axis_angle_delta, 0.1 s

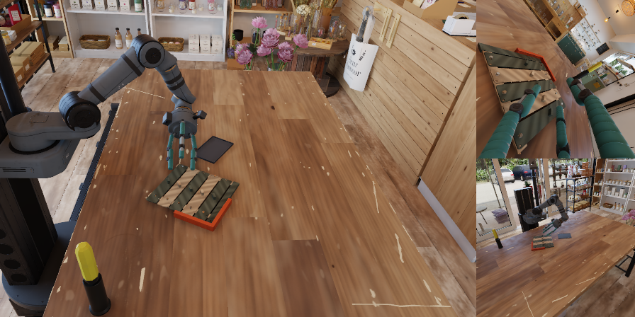R 538 -83 80, 2 -96 -27, 5 -27 96, 66. Base. Camera 615 -1019 802, 9 80 -60, 100 -7 6

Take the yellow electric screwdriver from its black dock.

position: 0.0 -0.1 0.0; rotation: -0.31 -0.01 -0.95 0.1
base: 0.1 -5.1 0.2
